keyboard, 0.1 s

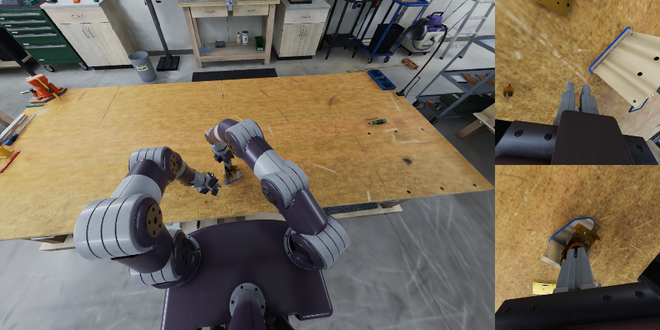R -100 737 478, 17 99 0, 74 -13 -66, 3. L -157 793 373, 37 90 23, 69 -43 59, 12. Base. Camera 853, 0 84 54, 100 0 0

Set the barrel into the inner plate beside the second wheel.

R> d1 x3
